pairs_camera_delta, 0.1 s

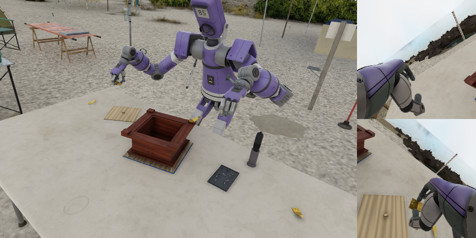R -385 -220 1501, -9 87 48, -62 33 -71, 13, tips 18 28 106, 17 67 108, 6 45 63, -10 43 56. L 180 -6 940, -26 94 20, 49 -5 87, 24, tips 16 -20 107, 16 -74 108, 6 -43 74, -10 -40 66. Base. Camera 763, 7 -87 -49

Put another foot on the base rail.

R: position x=+0 y=+0 z=+0 grip=-13 thumb thumb_x=+0 thumb_y=+7 thumb_z=-3 index index_x=+1 index_y=-6 index_z=-3 middle middle_x=+0 middle_y=+0 middle_z=+0 ring ring_x=+0 ring_y=+0 ring_z=+0 | L: position x=+0 y=+0 z=+0 grip=+1 thumb thumb_x=+0 thumb_y=+1 thumb_z=+0 index index_x=+0 index_y=+0 index_z=+0 middle middle_x=+0 middle_y=+0 middle_z=+0 ring ring_x=+0 ring_y=+0 ring_z=+0 | base forward=+3 left=+36 turn_left=+0.0
